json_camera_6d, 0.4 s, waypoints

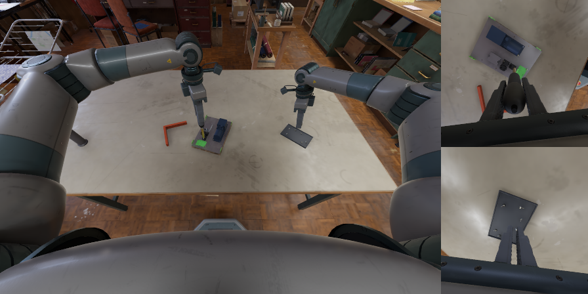R 413 -117 771, 25 68 69, 50 -70 52, 9. L -90 -133 633, 0 54 84, 36 78 -51, 34. Base. Head -1 56. Camera 646, 0 -55 -84
{"right": {"position": [0.413, -0.117, 0.771], "rotation": [-0.831, -0.215, 0.514, 0.499, -0.697, 0.516], "gripper": 0.009}, "left": {"position": [-0.090, -0.133, 0.633], "rotation": [0.932, -0.304, 0.196, 0.362, 0.783, -0.506], "gripper": 0.034}, "base": [0.000, 0.000, 0.000], "head": [-0.009, 0.986]}

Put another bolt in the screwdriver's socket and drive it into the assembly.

{"right": {"position": [0.427, -0.101, 0.804], "rotation": [-0.782, -0.175, 0.598, 0.519, -0.715, 0.469], "gripper": 0.010}, "left": {"position": [-0.090, -0.131, 0.635], "rotation": [0.932, -0.304, 0.195, 0.362, 0.783, -0.506], "gripper": 0.024}, "base": [0.000, 0.000, 0.000], "head": [-0.011, 0.986]}
